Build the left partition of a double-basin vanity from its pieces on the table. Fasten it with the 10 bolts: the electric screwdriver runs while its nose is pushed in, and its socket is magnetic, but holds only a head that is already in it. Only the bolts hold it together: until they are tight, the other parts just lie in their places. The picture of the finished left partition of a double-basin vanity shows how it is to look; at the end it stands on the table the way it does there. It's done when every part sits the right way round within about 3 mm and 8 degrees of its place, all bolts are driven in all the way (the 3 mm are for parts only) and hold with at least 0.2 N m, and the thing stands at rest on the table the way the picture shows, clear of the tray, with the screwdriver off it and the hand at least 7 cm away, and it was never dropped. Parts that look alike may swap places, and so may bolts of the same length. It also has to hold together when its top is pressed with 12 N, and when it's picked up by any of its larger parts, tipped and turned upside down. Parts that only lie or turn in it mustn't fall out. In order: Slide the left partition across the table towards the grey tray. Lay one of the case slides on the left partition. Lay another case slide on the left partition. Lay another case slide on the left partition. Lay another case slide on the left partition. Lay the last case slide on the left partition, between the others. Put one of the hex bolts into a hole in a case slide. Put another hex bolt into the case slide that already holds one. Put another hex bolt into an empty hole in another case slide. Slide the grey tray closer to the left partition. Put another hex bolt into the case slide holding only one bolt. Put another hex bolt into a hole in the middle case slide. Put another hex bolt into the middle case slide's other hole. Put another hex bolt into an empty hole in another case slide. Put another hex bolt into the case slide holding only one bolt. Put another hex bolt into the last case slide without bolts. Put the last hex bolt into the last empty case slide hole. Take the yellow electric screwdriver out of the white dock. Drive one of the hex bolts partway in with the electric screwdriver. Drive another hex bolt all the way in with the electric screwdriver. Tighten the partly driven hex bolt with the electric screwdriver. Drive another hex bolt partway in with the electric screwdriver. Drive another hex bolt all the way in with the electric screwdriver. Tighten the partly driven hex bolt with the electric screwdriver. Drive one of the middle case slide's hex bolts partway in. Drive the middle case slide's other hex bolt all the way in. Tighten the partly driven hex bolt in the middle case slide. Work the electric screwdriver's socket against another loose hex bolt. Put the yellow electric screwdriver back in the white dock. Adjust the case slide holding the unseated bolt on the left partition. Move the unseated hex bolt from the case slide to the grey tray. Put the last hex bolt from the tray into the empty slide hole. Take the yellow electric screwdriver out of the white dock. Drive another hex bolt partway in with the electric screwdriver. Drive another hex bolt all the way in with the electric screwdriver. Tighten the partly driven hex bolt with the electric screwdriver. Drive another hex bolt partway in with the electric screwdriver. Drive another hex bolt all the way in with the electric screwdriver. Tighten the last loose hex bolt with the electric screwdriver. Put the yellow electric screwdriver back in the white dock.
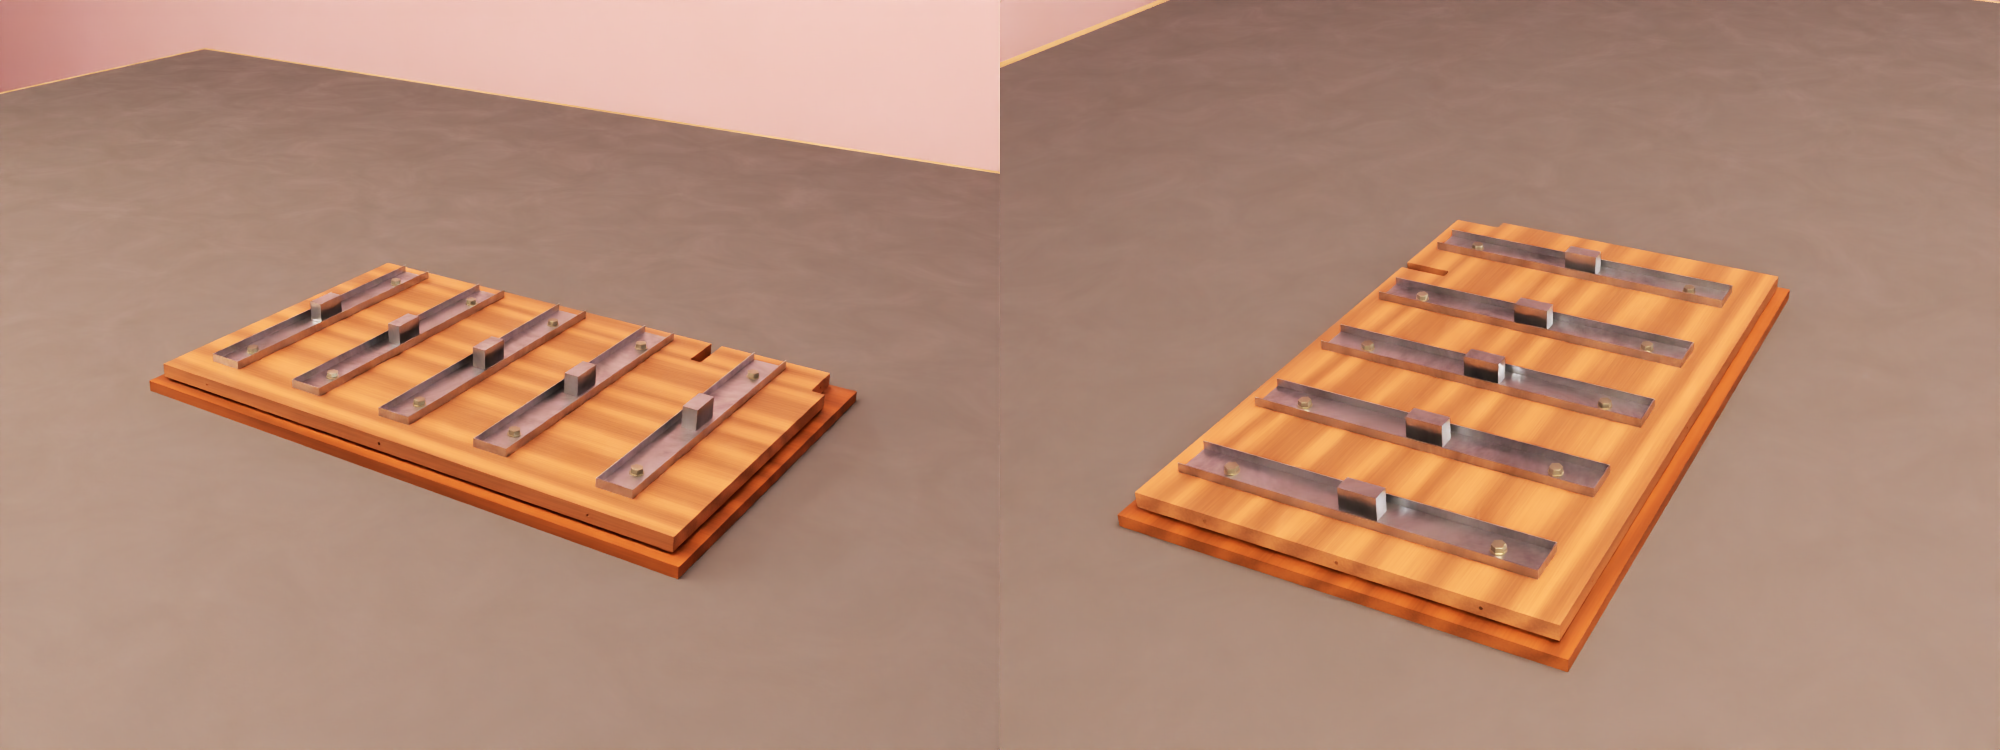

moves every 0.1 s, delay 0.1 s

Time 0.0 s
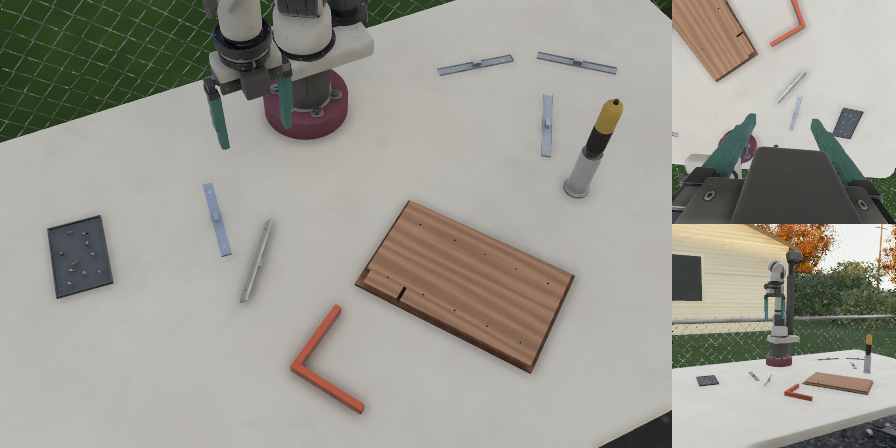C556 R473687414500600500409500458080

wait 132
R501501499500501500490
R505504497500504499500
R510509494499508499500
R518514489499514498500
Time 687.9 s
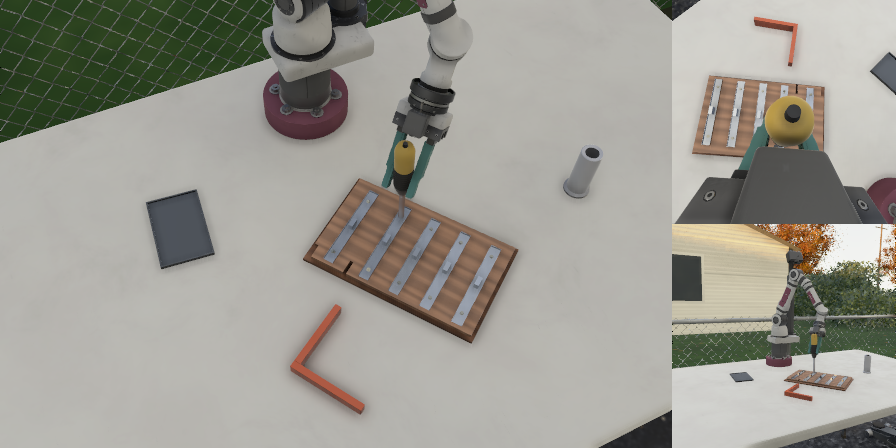C556 R525734424474586455413499549033

R496503492508500496500
R496503493508500496500
R496503493507500495500
R496503493507500495500
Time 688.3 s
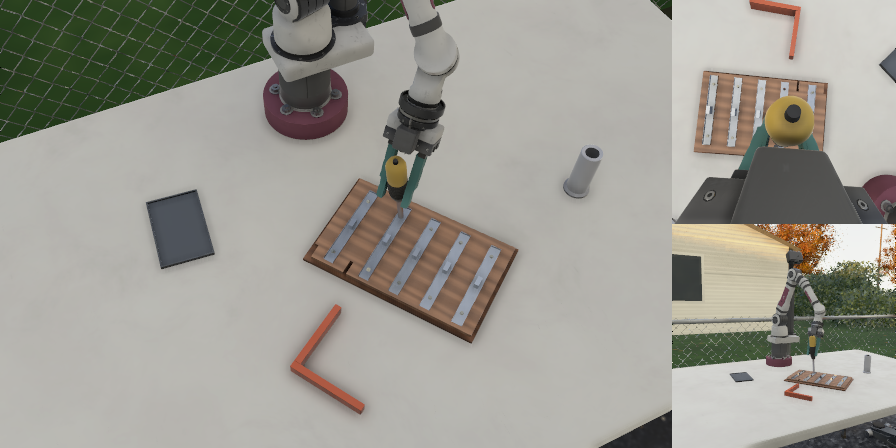C556 R524736421481592467413499549033

R495504492508500496500
R495504493507500496500
R496504494506500496500
R497503495506500496500
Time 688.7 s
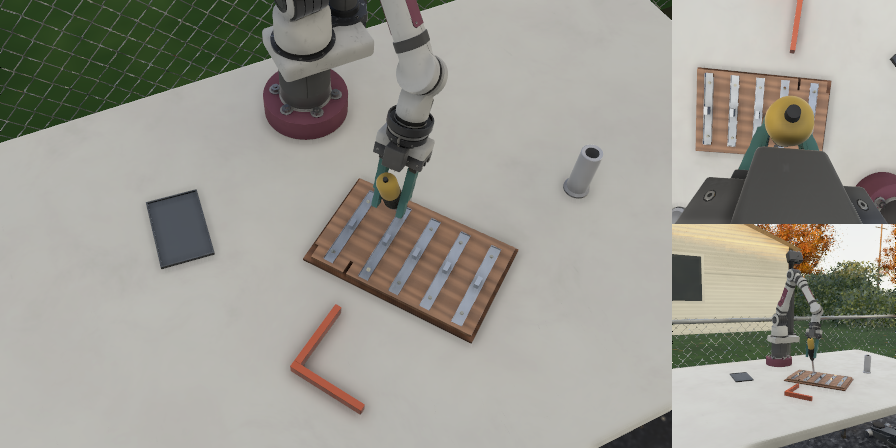C556 R521738417488597479413500549033

R498503496505500497500
R499502497504500498500
R499501499
R500500500
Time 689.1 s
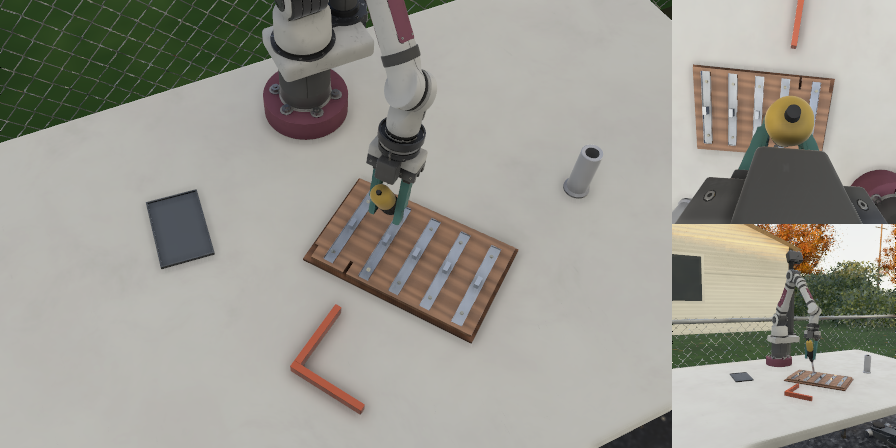C556 R521740416492599486413500549033

hold
R500500500
hold
hold
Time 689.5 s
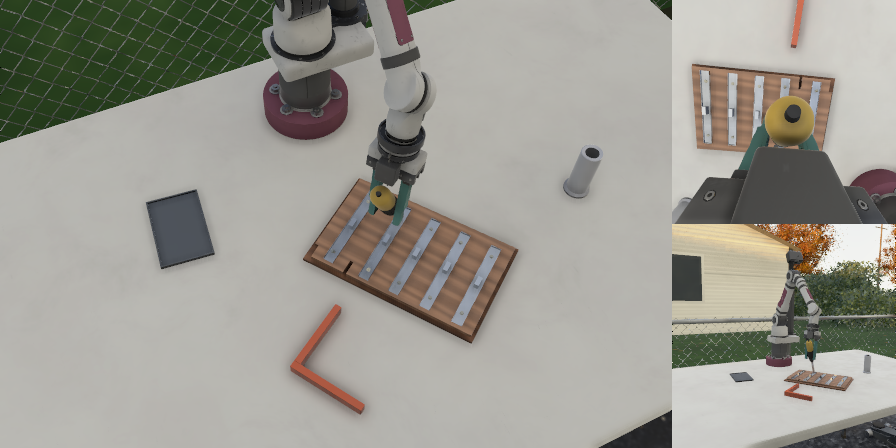C556 R521740416492599486413500549033

hold
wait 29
R501499502498500500500
R503498504497500501500
R504497506495500503500
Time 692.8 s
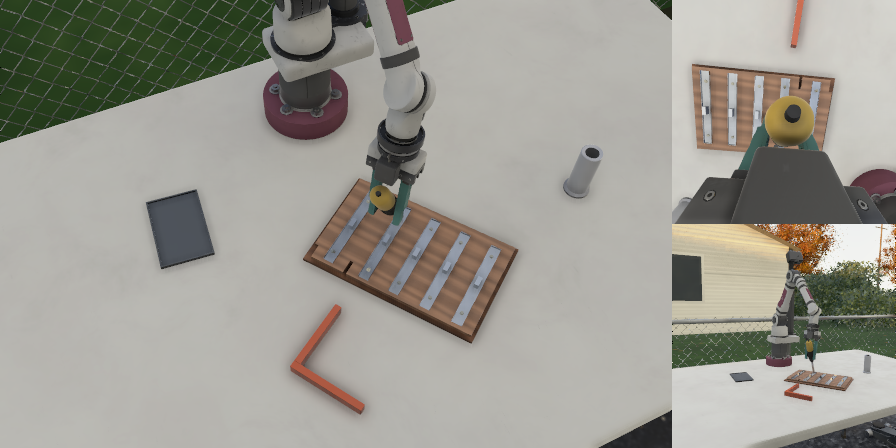C556 R521739416491598484413500549033

R505497507494501503500
R505496507493501503500
R505496508493500504500
R505497508493500504500
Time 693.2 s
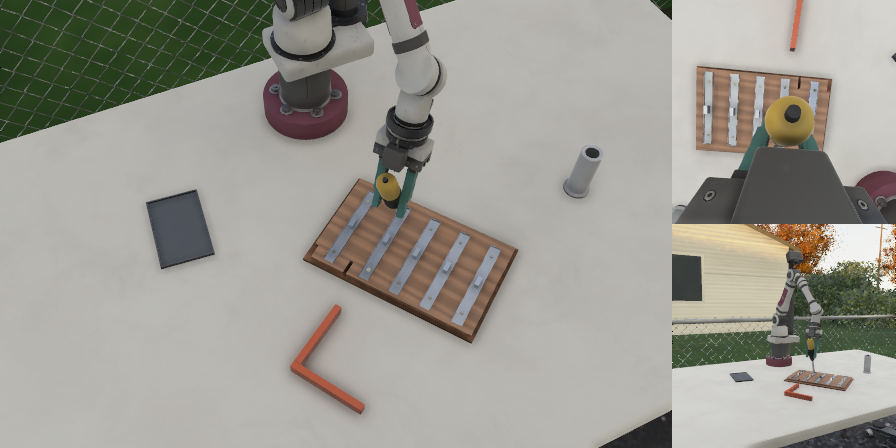C556 R522737419485596475413500549033

R505497508493500504500
R505497509492500504500
R506497509492500503500
R506498508493500503500
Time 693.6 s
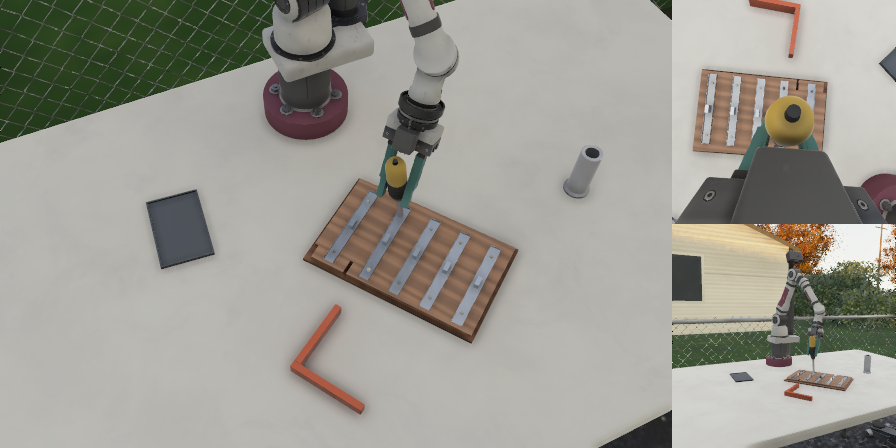C556 R524736422479591465413499549033

R506498508493500503500
R506498508492501502500
R506499508493501502500
R506499507494500502500
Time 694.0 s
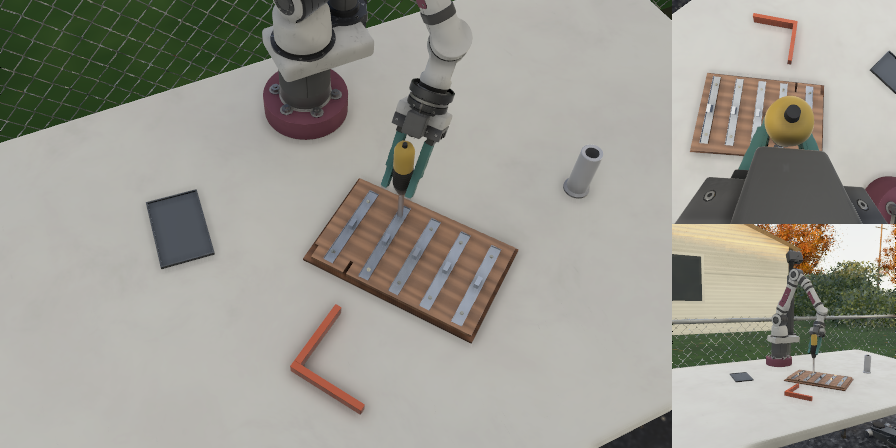C556 R526734426472584453413499549033

R506499506494500501500
R505500505496500501500
R504500503497500500500
hold
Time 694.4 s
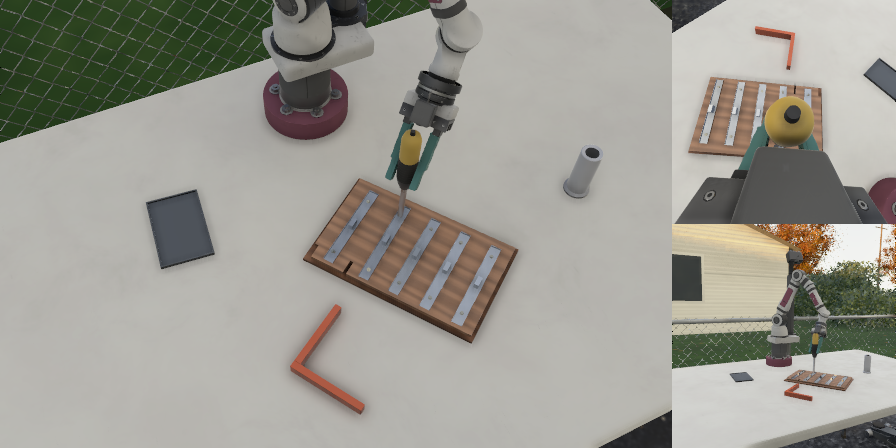C556 R527734429468579447413498549033

R502501500
hold
hold
hold
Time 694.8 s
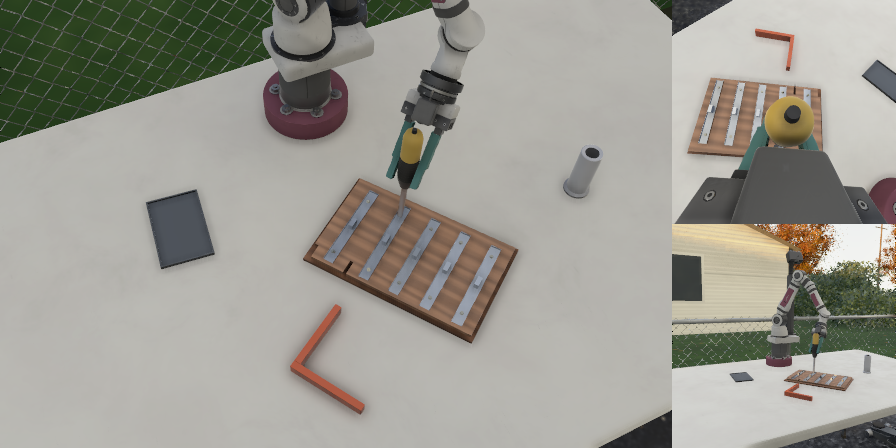C556 R528734429468578446413498549033

hold
hold
hold
hold
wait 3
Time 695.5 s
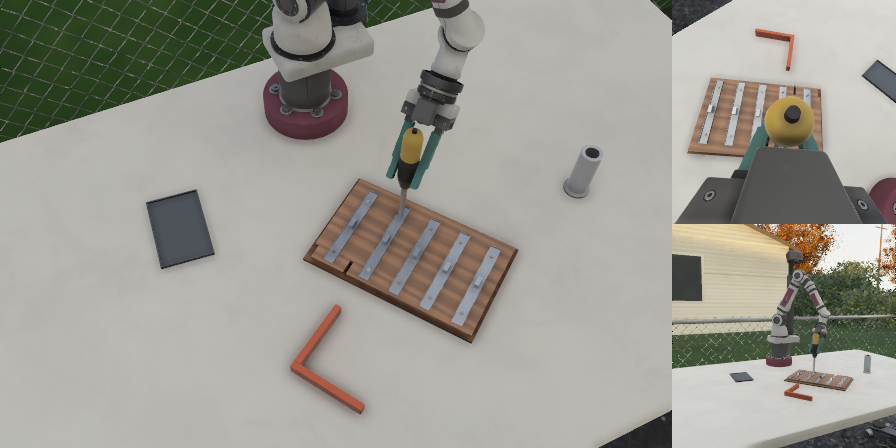C556 R528734429468578446413498549033

hold
hold
hold
hold
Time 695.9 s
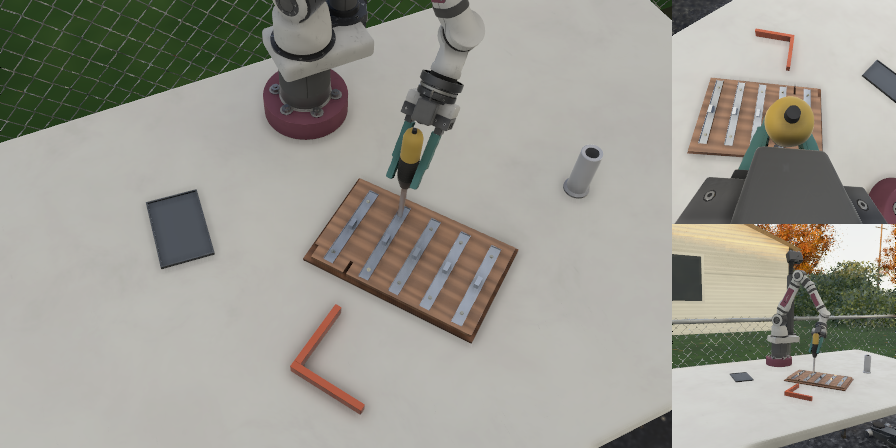C556 R528734429468578446413498549033

hold
R501500500500499497500
R499500500500497497500
R498499500500496498500
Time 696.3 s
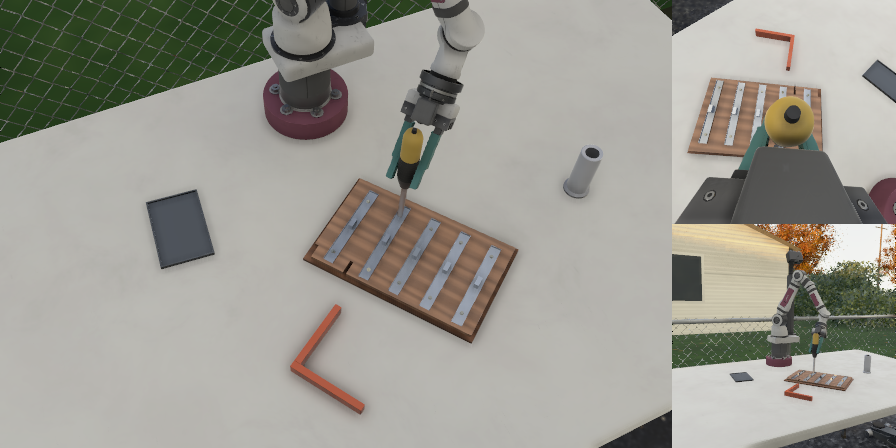C556 R527733429469578445412499548033

R499498500
R500497499
hold
R500497500
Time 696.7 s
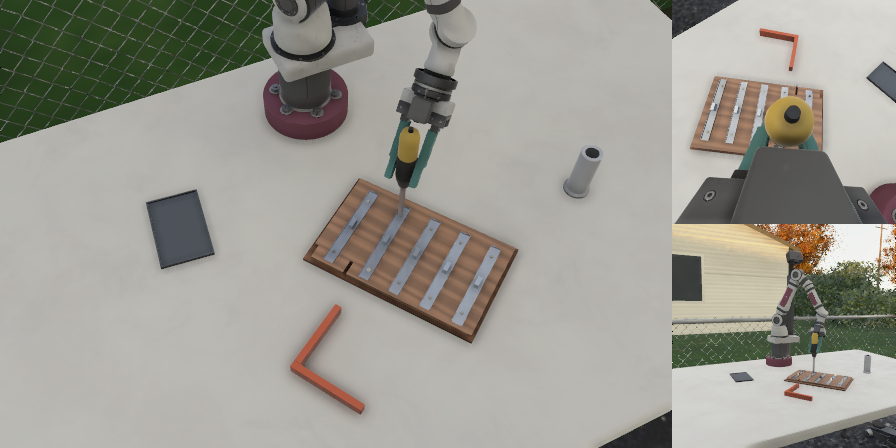C556 R527733429472578445411500546033

R500497501500499500500
R501497500
R501496500
R500494500
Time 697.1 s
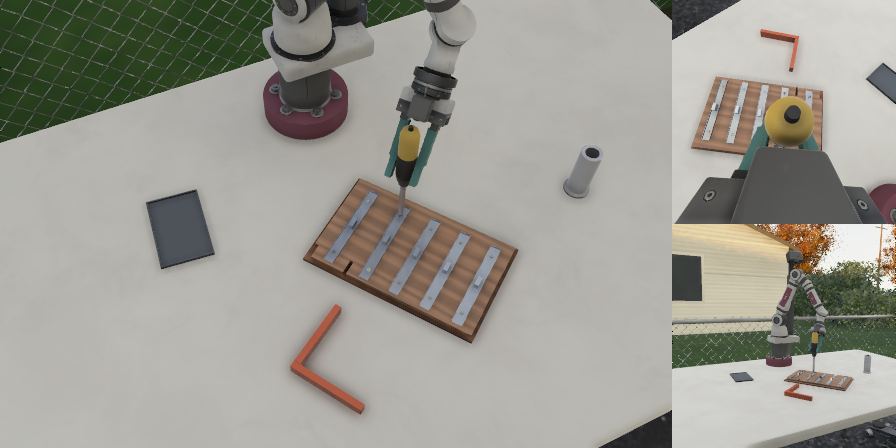C556 R527732429472578444411500545033

R500491500
R500491500500501500500
R500494500
R501498500500502500500
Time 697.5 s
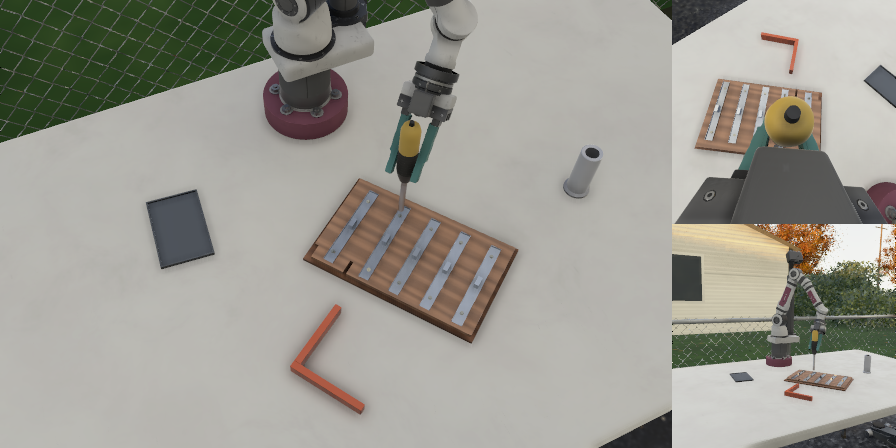C556 R527729429472578445411500545033

R501500499500503500500
R501501499
R501502500500502500500
R500502500
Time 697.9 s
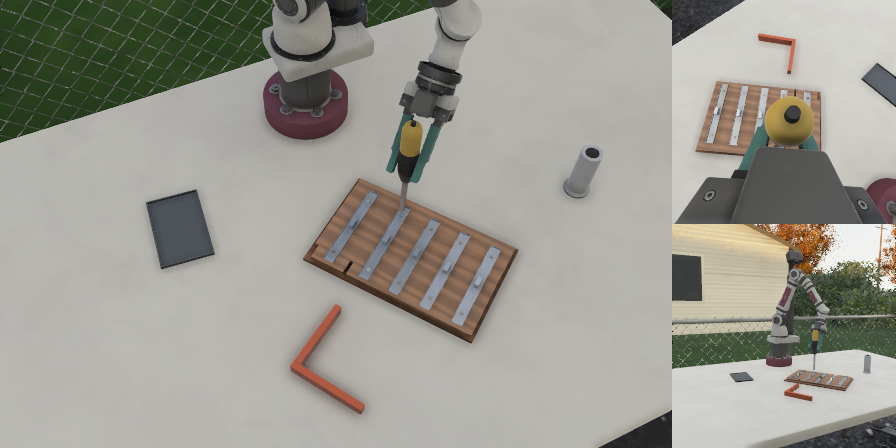C556 R527729428470578446412500548033

R500501500
hold
hold
hold
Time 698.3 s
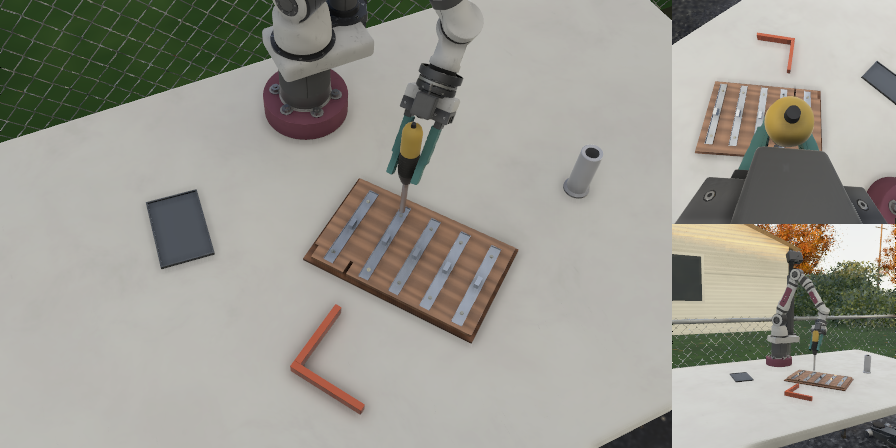C556 R528730428470578446413500549033

hold
hold
hold
hold
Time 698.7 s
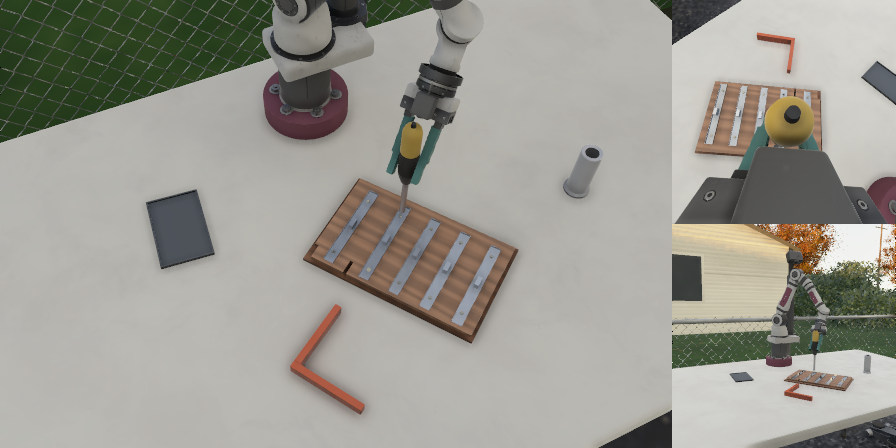C556 R528730428470578446413500549033

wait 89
R500500500
R500502501
R499504501
R499505501
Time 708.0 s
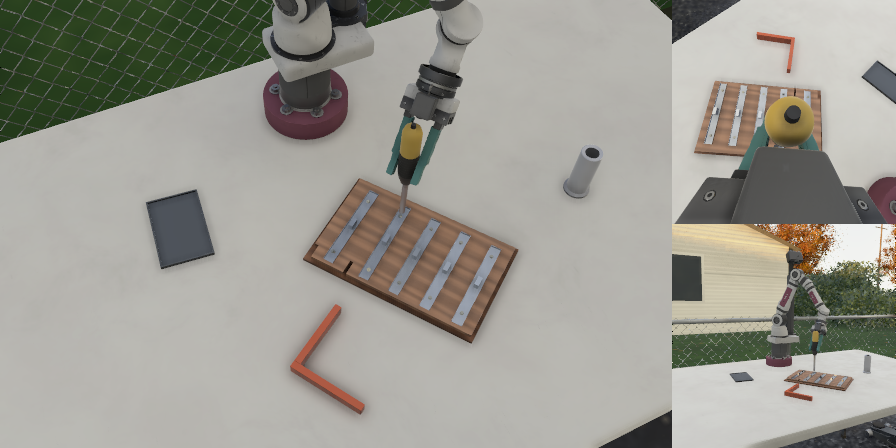C556 R527731429469578446413500549033

R500504500
R501503500
hold
R500501500
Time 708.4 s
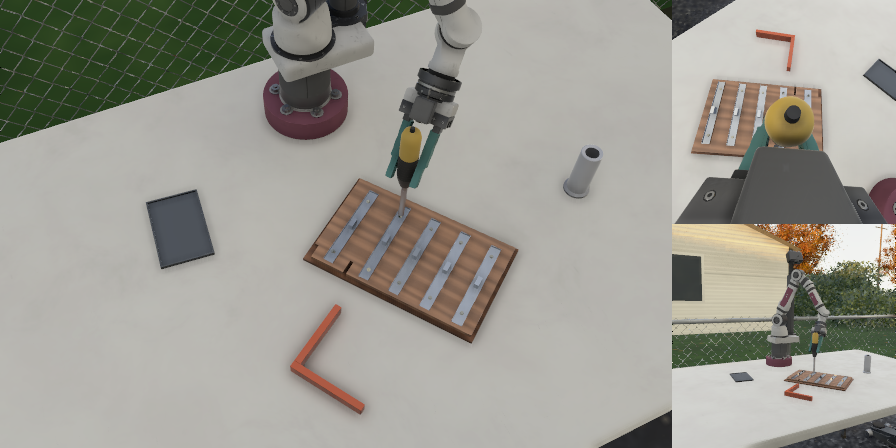C556 R527733429469578446413500549033

hold
R499500499
hold
R500499499
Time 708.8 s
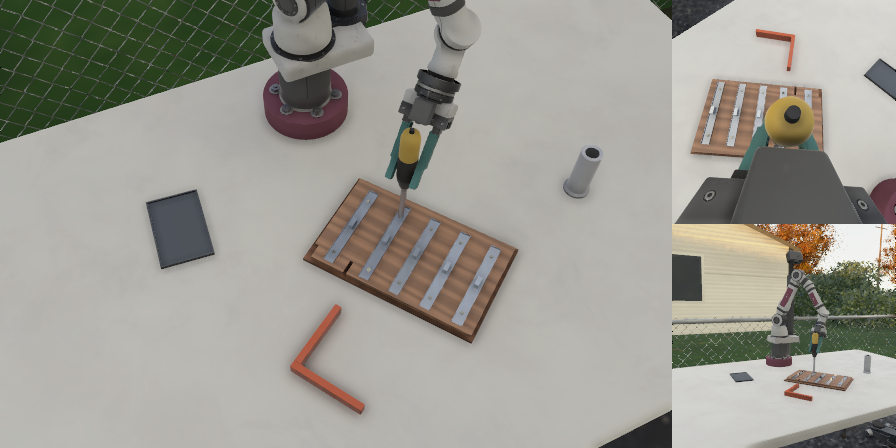C556 R527733428470578446413500549033

R501499499
R501499498
R501499499
hold
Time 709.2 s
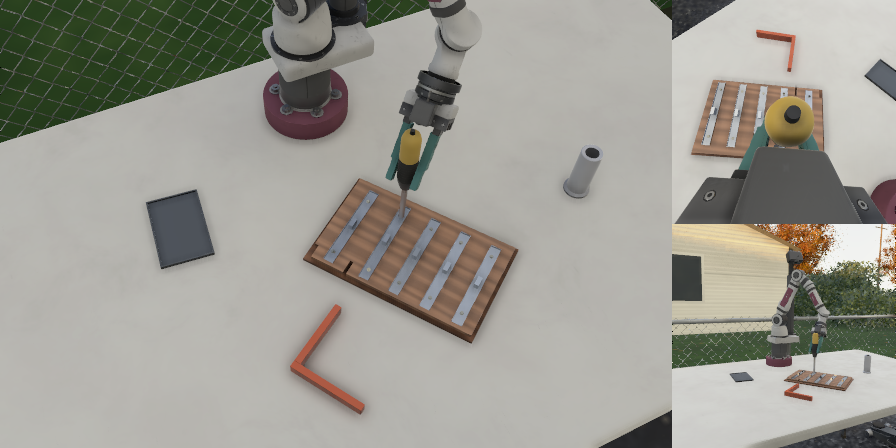C556 R527733428470578446413500549033

hold
hold
R499500499501500500500
R497500496504500498500
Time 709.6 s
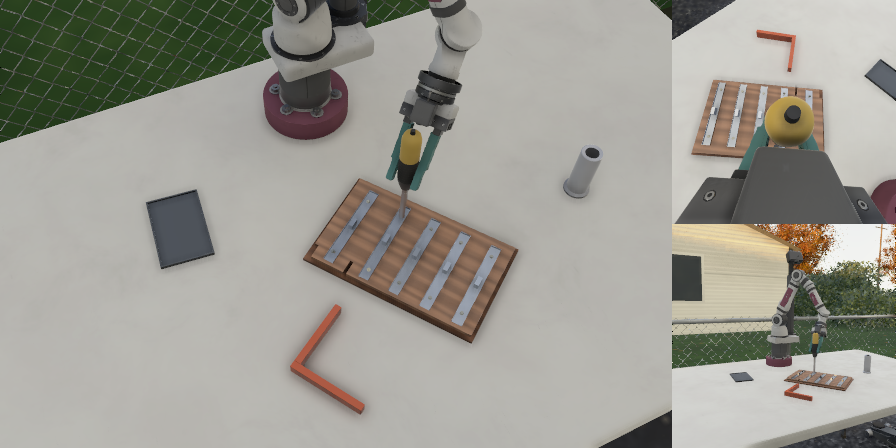C556 R527733427470579446413500549033

R496501493507500496500
R497501493507500495500
R497501494506500496500
R497501494505500497500
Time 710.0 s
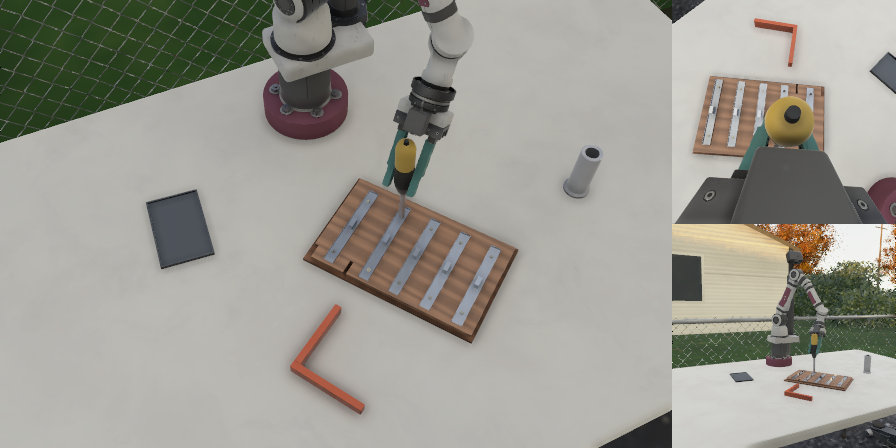C556 R526734425475586455413500549033

R497501494505500497500
R497501494505500497500
R497501494505500497500
R497502495506500497500
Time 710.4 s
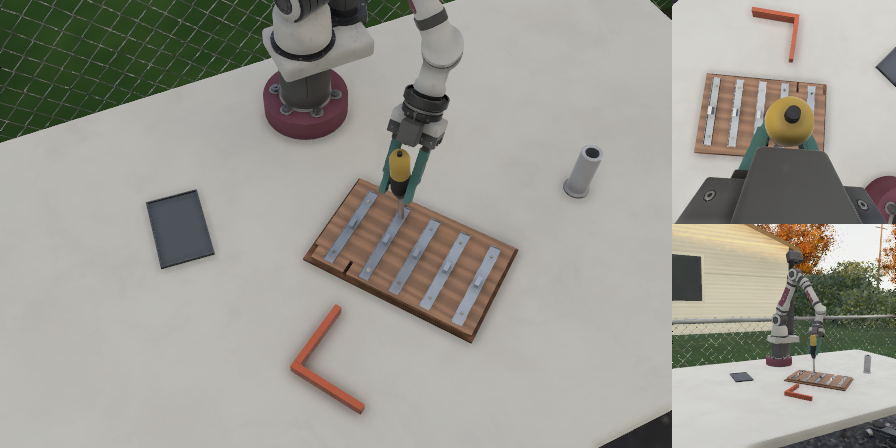C556 R524735422478590462413500549033

R497502495506500496500
R497502495505500496500
R496502495505500497500
R497503495506500497500
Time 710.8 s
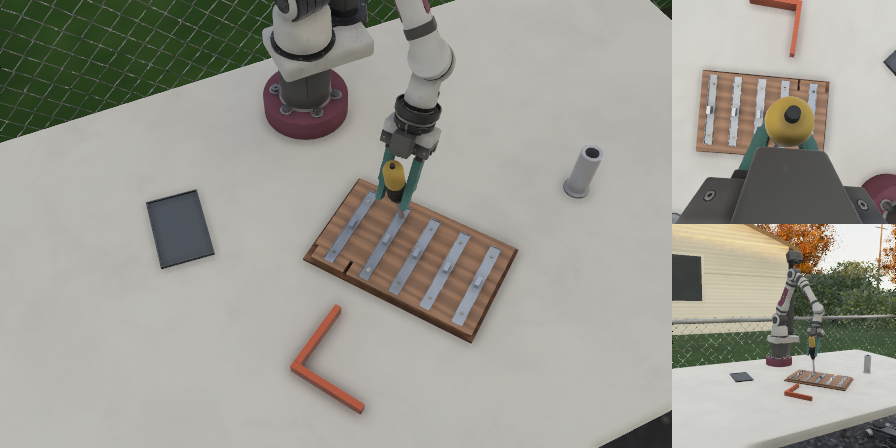C556 R523736420483594470413500549033

R497503494506500497500
R497503494505500497500
R497503495504500497500
R498502496504500497500
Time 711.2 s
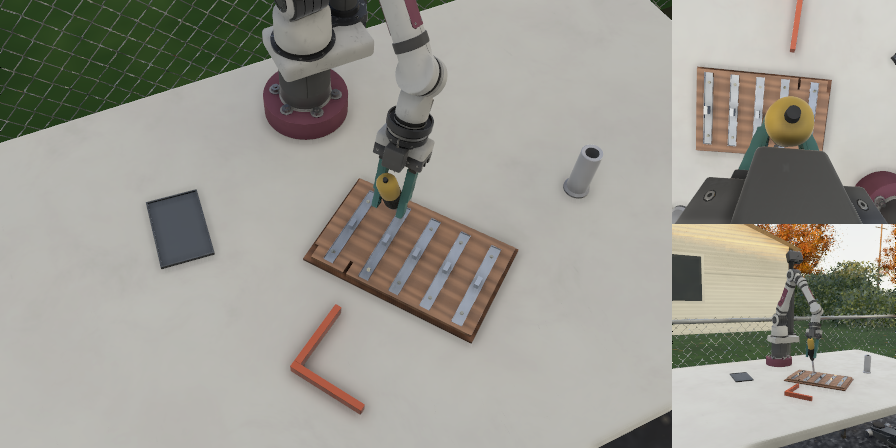C556 R522738417488597479413500549033

R498502497504500497500
R498502497503500498500
R499502497503500499500
R499502498502500499500
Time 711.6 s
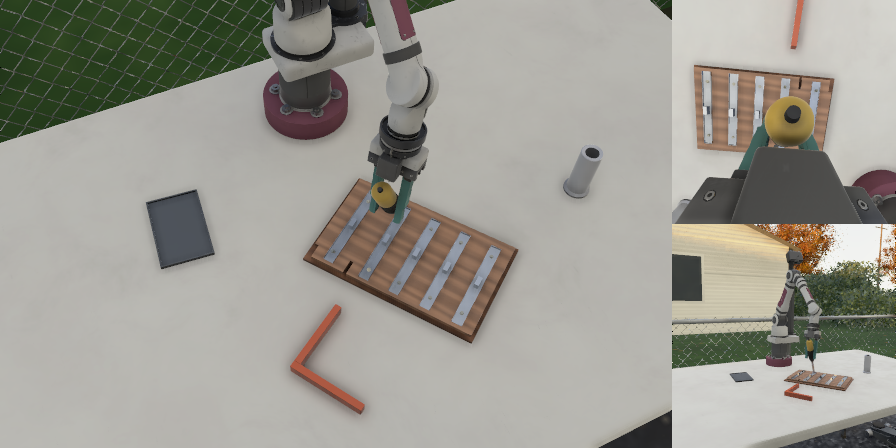C556 R521739416491598484413500549033

R499501499501500499500
hold
hold
hold
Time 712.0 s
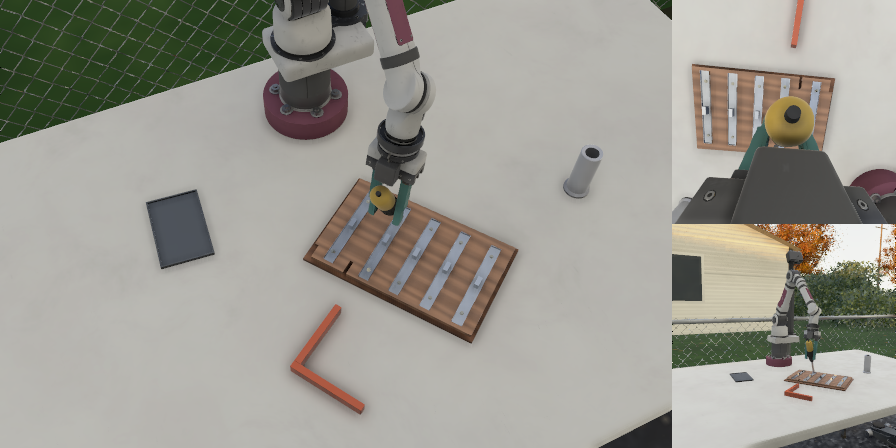C556 R521740416492599486413500549033

hold
hold
hold
hold
hold
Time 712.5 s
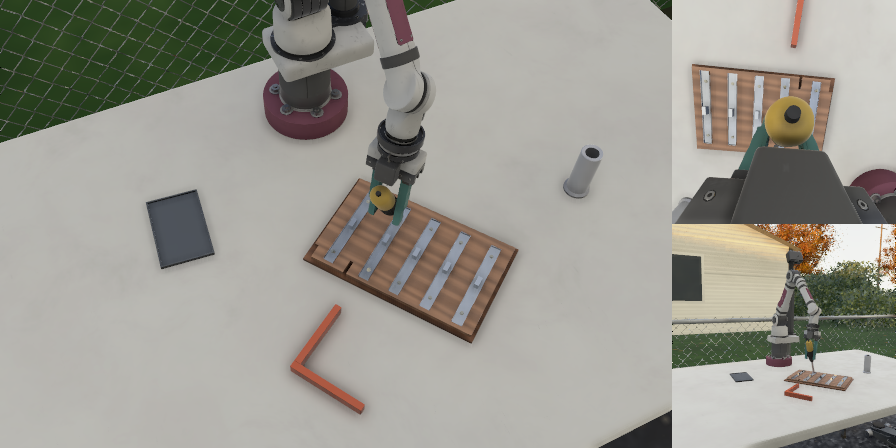C556 R521740416492599486413500549033

hold
hold
hold
hold
hold
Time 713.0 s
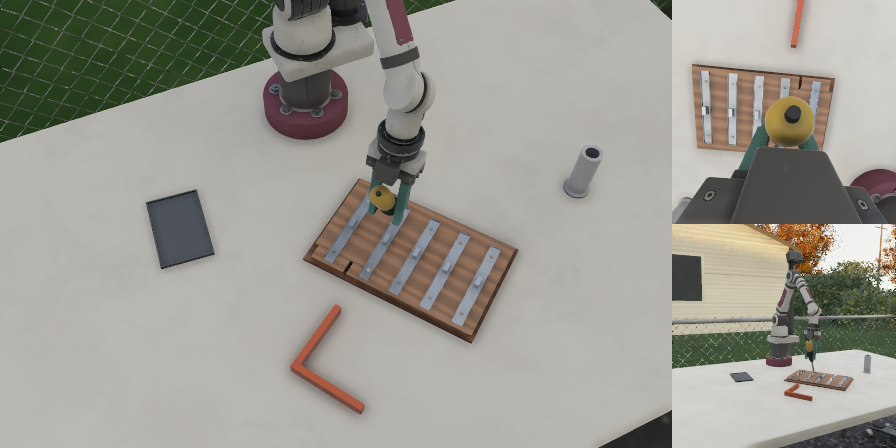C556 R521740416492599486413500549033

hold
R501500500
hold
hold
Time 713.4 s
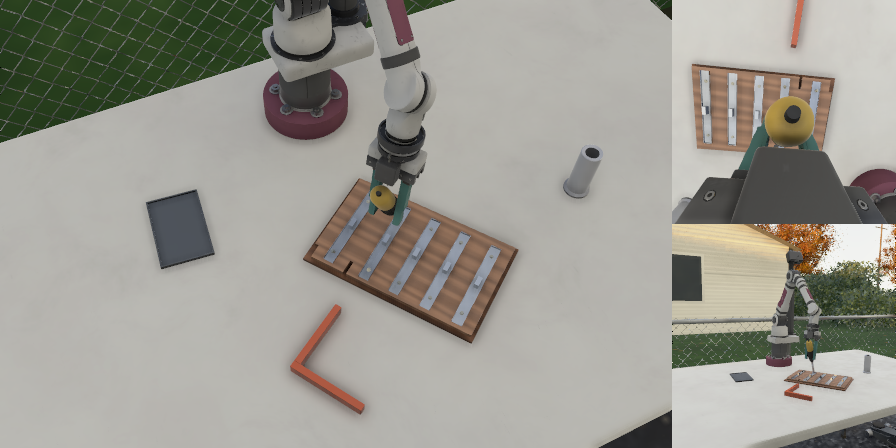C556 R521740416491599486413499549033

hold
R500500500500501499500
hold
hold
hold
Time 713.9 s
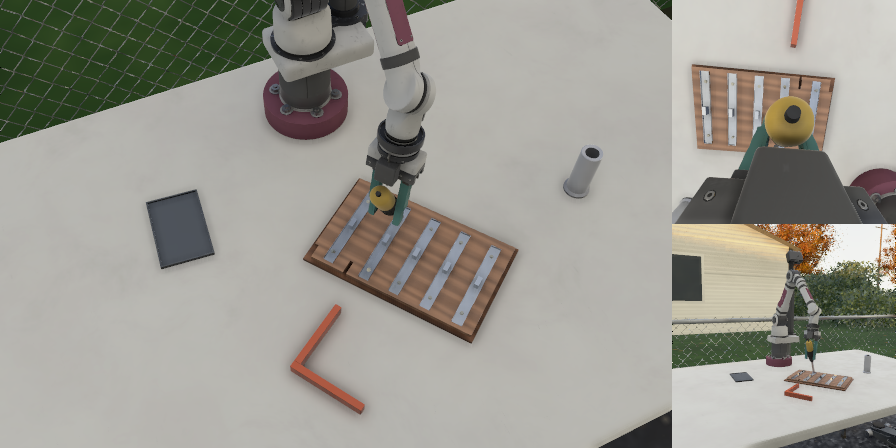C556 R521740416492599486413500549033

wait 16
R501500501499500500500
R503499503498500501500
R504498505496500502500
R504497506495500502500
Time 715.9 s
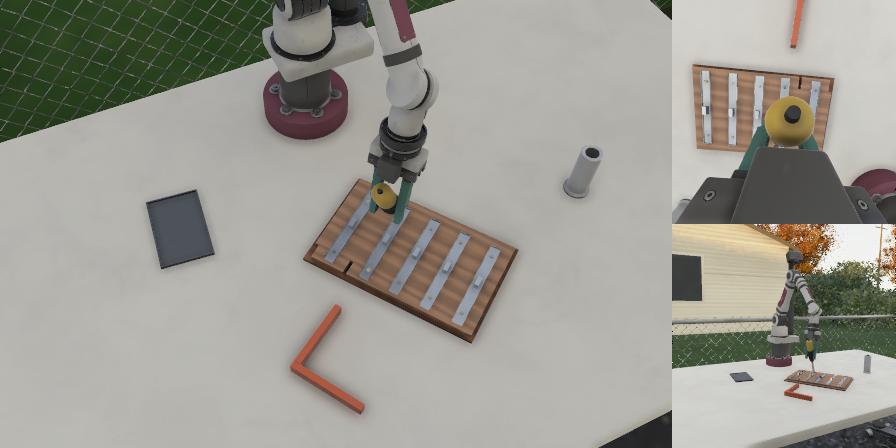C556 R521739416490598484413499549033

R504497507495500502500
R504497507495500502500
R504498507495501502500
R505498507495501503500
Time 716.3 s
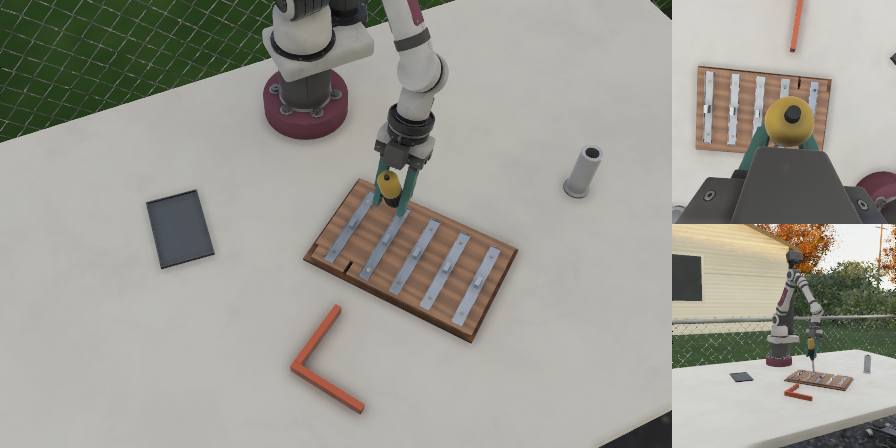C556 R522738419486596475413500549033

R505497507494500503500
R505498507494500502500
R505498507494500502500
R505498507494500502500
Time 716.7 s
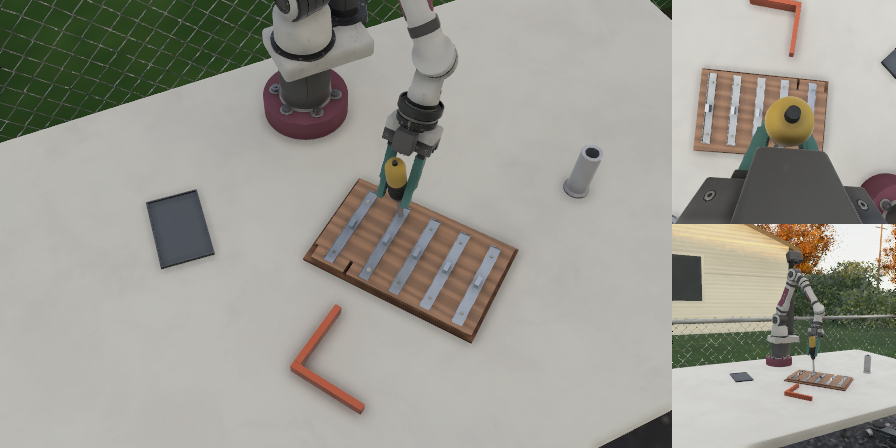C556 R524736422479591465413499549033

R505498507494501502500
R505499507494501502500
R505499507495500502500
R504499506495500502500
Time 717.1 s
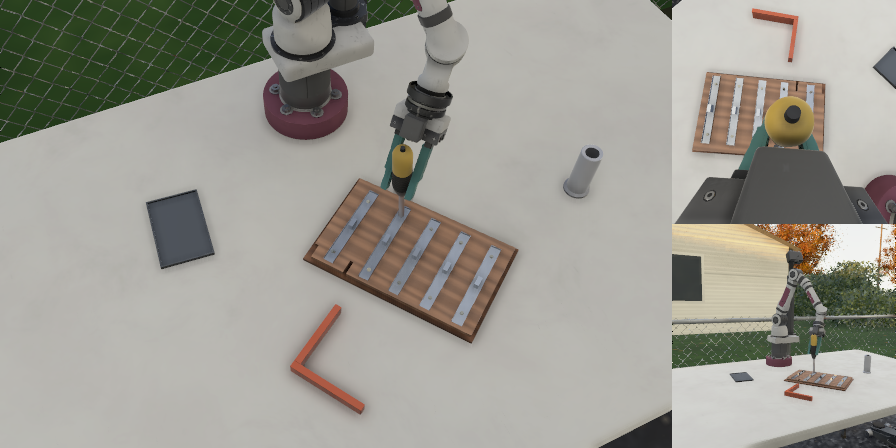C556 R526734425474586456413499549033

R504500506495500502500
R505500506495500501500
R505500506496500501500
R505500505496500500500
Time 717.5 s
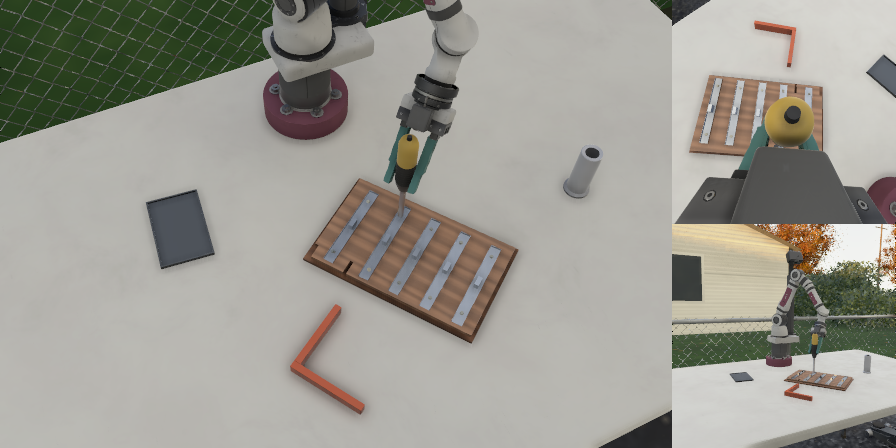C556 R527734428470581449413498549033

R504500504497500500500
R503501503498500499500
R503501502
R503501501500500498500
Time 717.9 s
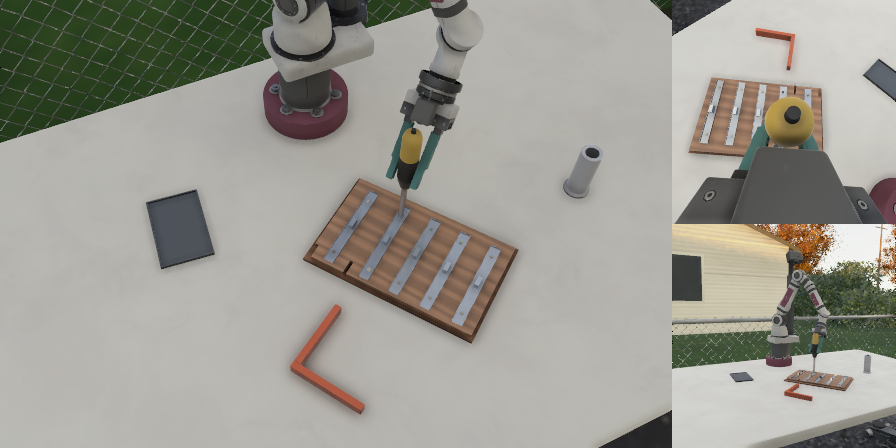C556 R528734429469578446413499549033

R502501500
hold
hold
hold
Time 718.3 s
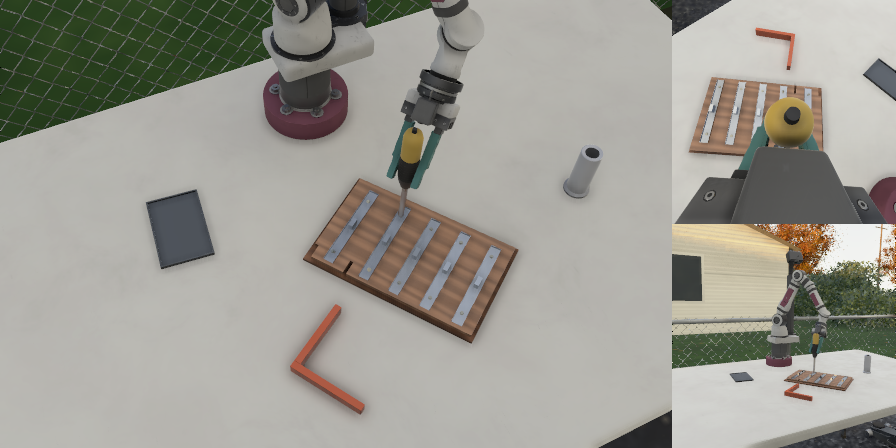C556 R528734429469578446413499549033

hold
R501502500
R501503500
R502504499
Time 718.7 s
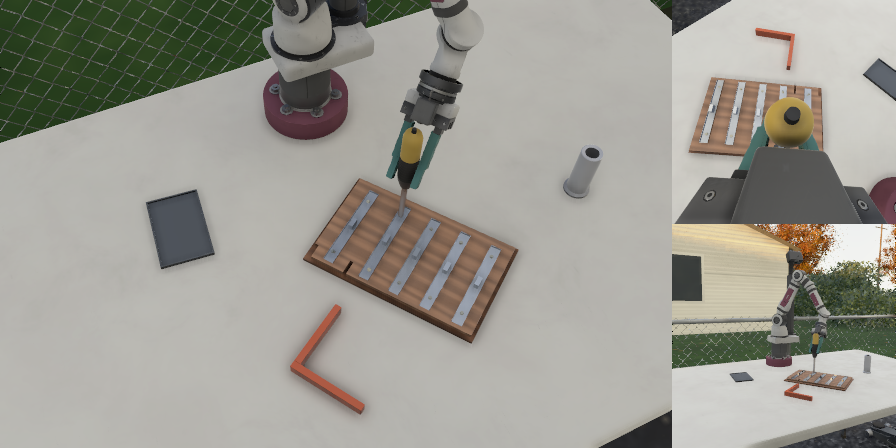C556 R528734429468578446413499549033

R503504499
hold
hold
hold
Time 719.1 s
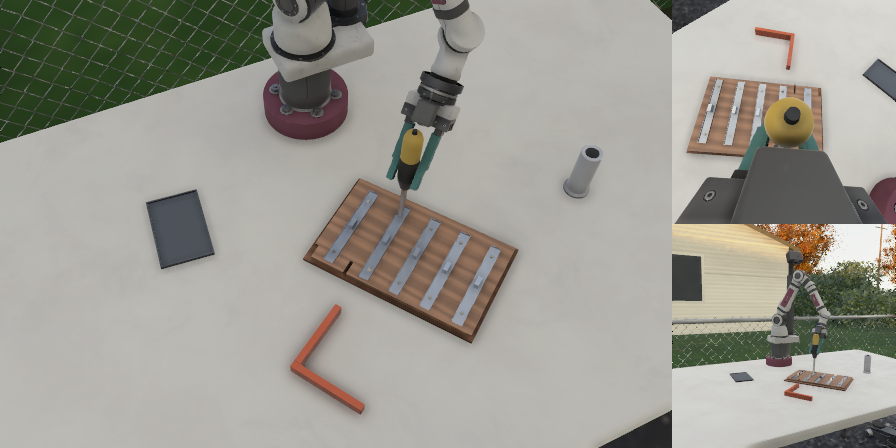C556 R528734429468578446413498549033

hold
hold
hold
hold
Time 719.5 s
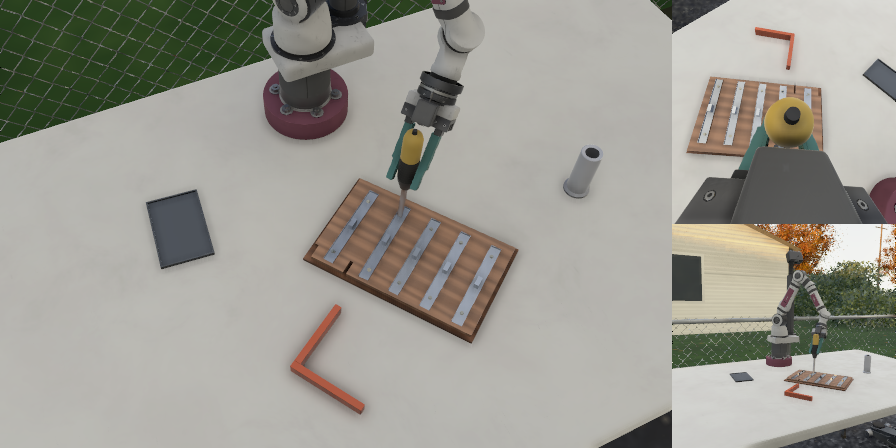C556 R528734429468578446413498549033

hold
R502499499500498497500
R503497499500496497500
R503497499
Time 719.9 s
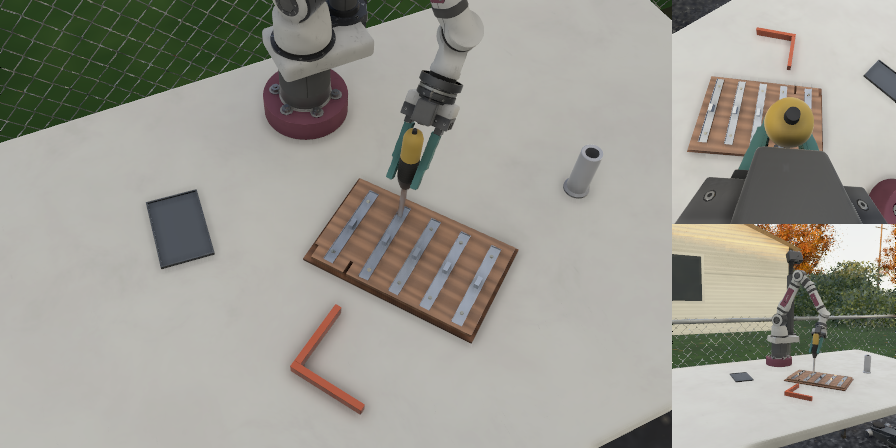C556 R528734429470578445412498547033

R502498500500498498500
R501498500
R501498500
R501498500
